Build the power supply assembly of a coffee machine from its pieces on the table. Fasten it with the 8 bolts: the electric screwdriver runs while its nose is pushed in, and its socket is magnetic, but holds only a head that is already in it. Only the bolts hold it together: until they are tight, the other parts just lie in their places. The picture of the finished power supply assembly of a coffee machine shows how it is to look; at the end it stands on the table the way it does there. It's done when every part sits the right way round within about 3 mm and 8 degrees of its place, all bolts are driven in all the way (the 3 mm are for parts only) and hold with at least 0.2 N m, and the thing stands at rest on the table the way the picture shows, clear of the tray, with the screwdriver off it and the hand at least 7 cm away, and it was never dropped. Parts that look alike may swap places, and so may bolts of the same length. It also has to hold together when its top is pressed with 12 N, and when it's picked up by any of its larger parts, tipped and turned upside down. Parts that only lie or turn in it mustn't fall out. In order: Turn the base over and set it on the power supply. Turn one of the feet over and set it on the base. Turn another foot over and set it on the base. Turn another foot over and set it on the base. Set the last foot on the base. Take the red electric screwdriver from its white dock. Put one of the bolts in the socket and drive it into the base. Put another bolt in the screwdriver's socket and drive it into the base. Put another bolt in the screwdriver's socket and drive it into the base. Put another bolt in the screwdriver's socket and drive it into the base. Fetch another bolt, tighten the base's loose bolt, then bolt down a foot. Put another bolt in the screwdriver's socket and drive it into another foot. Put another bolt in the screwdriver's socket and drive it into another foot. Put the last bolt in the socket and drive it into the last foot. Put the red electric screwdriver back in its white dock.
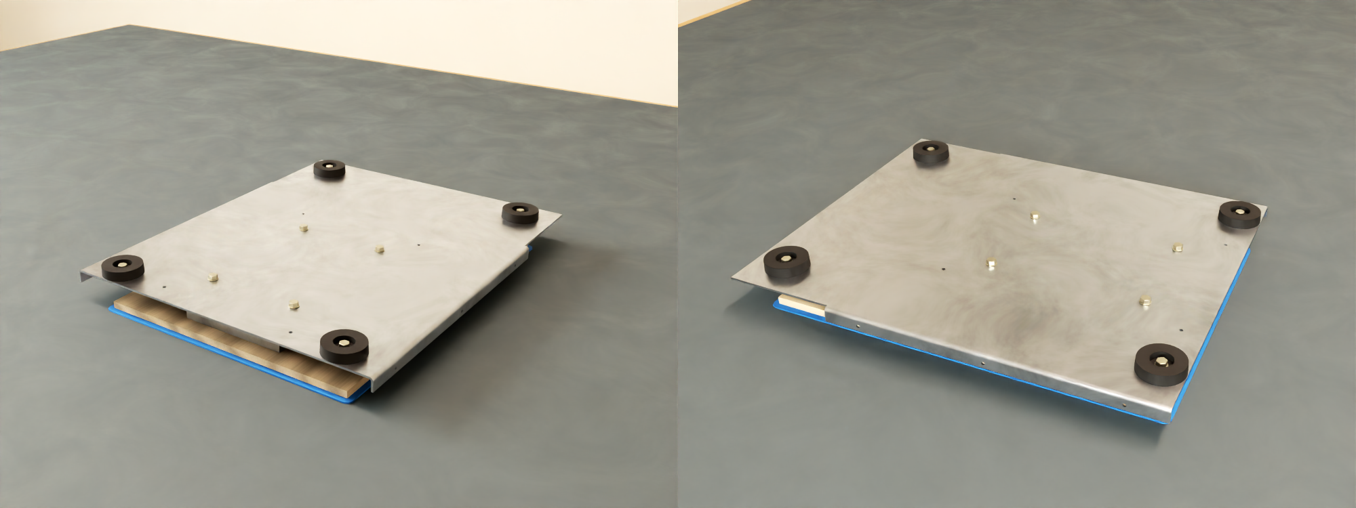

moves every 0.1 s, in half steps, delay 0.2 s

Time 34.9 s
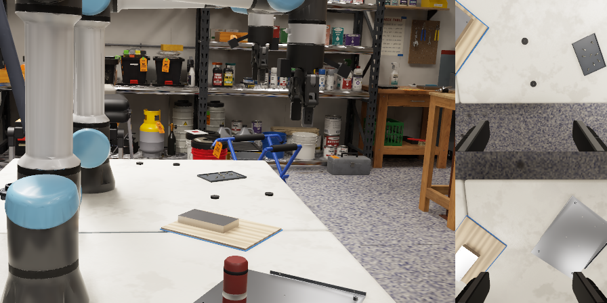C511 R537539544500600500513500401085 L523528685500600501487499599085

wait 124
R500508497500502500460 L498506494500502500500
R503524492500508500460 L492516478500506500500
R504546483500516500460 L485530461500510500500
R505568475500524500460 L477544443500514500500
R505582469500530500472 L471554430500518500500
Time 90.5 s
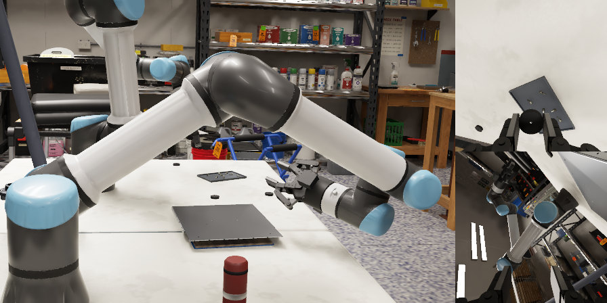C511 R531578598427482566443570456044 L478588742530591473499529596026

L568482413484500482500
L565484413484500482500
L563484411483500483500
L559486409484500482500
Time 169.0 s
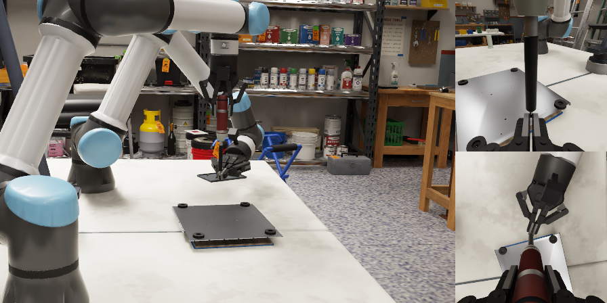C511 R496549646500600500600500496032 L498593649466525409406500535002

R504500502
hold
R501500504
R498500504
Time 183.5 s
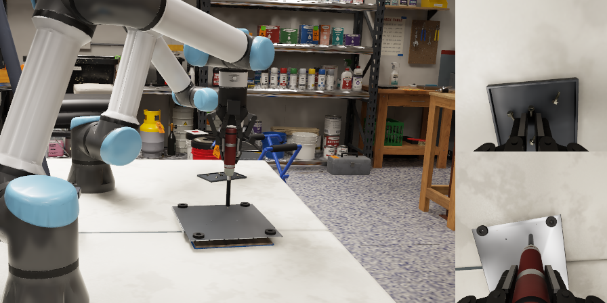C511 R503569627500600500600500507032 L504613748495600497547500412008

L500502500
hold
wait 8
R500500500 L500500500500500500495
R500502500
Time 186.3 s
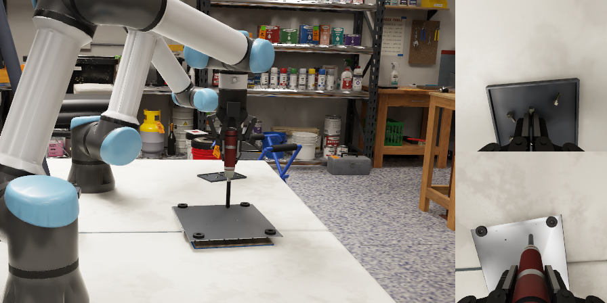C511 R503570627500600500600500507032 L504614748495600497547500412002

R500506500
hold
hold
hold
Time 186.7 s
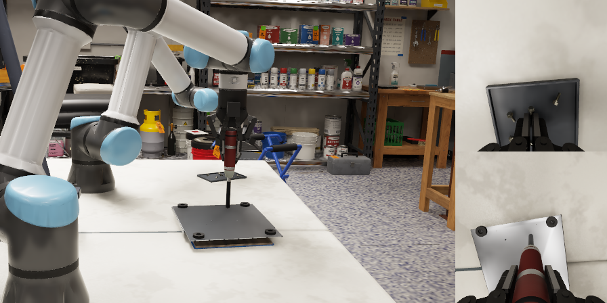C511 R503570627500600500600500507032 L504614748495600497547500412002

hold
hold
hold
hold
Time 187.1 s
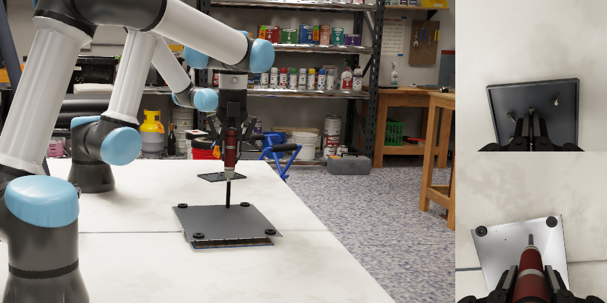C511 R503570627500600500600500507032 L504614748495600497547500412002

hold
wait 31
R500502500 L500490500
R500496500 L500476500
R498486501 L500454494499504498500
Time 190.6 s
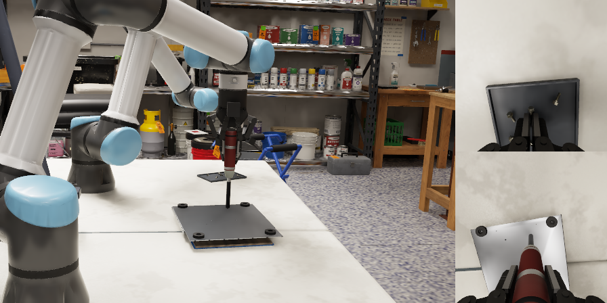C511 R503570627500600500600500507032 L503613748495600497547500412002

R498476501 L498438486496508495500
R498462501 L500450463488520486500
R499452498503502500500 L501474436478536477500
R494450500511506498500 L499488422474544472500
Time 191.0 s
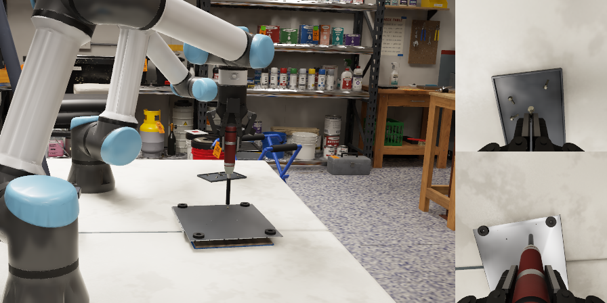C511 R502566627500600500600500507032 L503603745498600496543497410002

R486458499521512497500 L499492422474544470500
R480468499529516496500 L499494419473546468500
R480470496530518495500 L499494419471546469500
R480470496530518495500 L497492420471544469500
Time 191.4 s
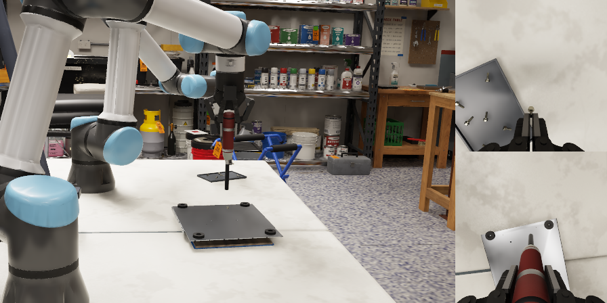C511 R500557627502599511600498500032 L503600729514596476509475404002

R482470497531516497500 L496492419472544471500
R480470499531516497500 L496492419471546469500
R480470499529516496500 L495494420471546469500
R482470497529516496500 L495492420472544471500
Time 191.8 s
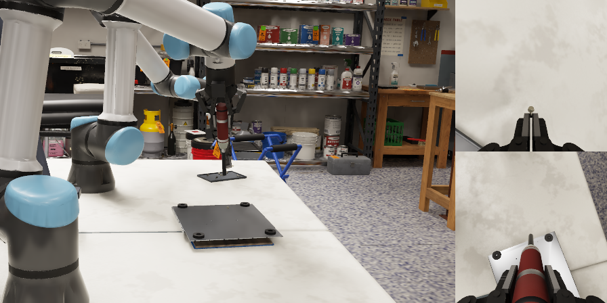C511 R496551626508594533599497486032 L503599711521585452470459414002

R482470497530518495500 L496492419472546471500
R483472496529516496500 L495492420471546469500
R485474497526514496500 L496492422471546469500
R489480499520512499500 L495492420471546469500
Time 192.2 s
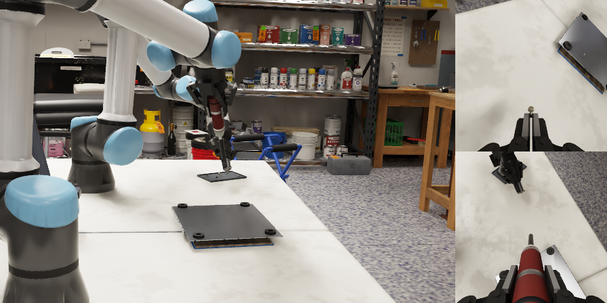C511 R492545626516584551596498473032 L501597694518569430435455439002

R492486499514508498500 L494494423472546471500
R496492498 L494494423472546471500
L494494423472546471500
L494494423472544471500
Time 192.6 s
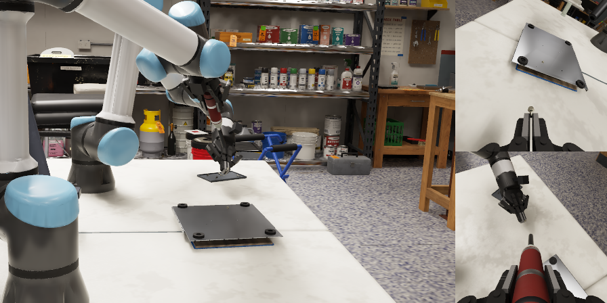C511 R490541626522576561594500466032 L500596677504551414410464475002

L493494424472544471500
L494494429474544472500
L495496433475540474500
L496496446480532480500
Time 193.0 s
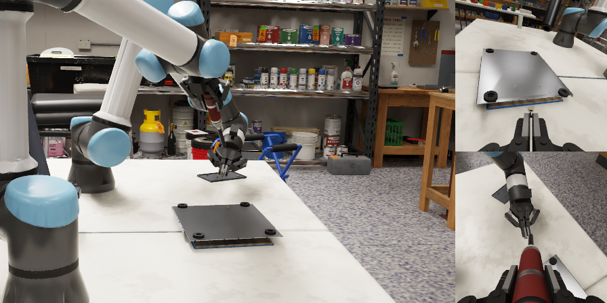C511 R490541626522576561594500466032 L499594660483535408402483512002

L497498460485524486500
L499500477491514492500
hold
hold
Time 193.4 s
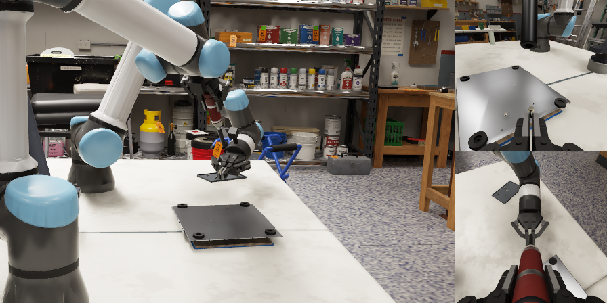C511 R490541626522576561594500466032 L498593650467527410406499534002

hold
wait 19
R500498503
R502500506497502503500
R505502512490506506500
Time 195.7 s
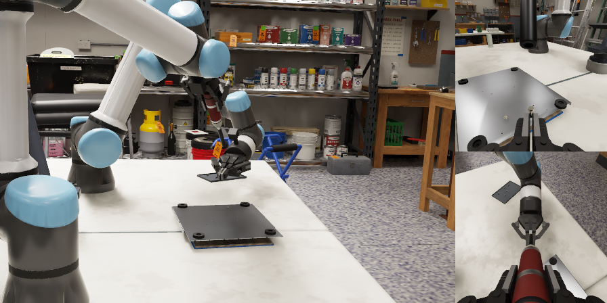C511 R490541625522576561594500466032 L498593649466526410406500535002

R510502518484510509500
R511500522479510510500
R512500526476512512500
R513500528473514515500
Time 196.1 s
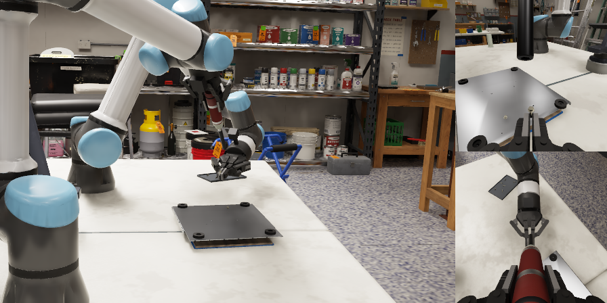C511 R491542628521581554592502462032 L498593649466526410406500535002

R513500528473512515500
R513498528475512514500
R513500528473514515500
R515502529473514515500
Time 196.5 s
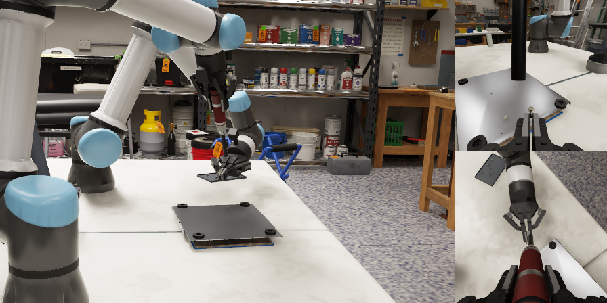C511 R494542634516592535588503453032 L498593649466526410406500535002

R515502529475512514500
R512500526475512514500
R512502524476510512500
R510506521482508510500
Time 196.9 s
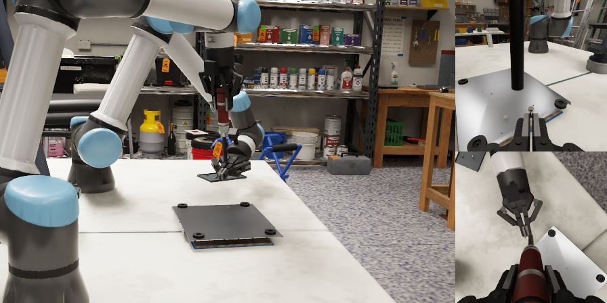C511 R497542640508599515583502444032 L498593649466526410406500535002

R506516513490506506500
R502520506
R500514500
hold
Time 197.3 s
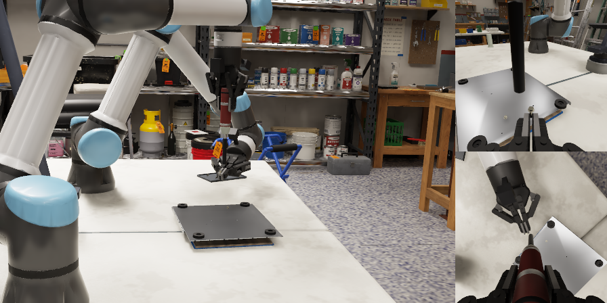C511 R499544644501600500579500438032 L498593649466526410406500535002

R500498500500500500500
hold
hold
hold
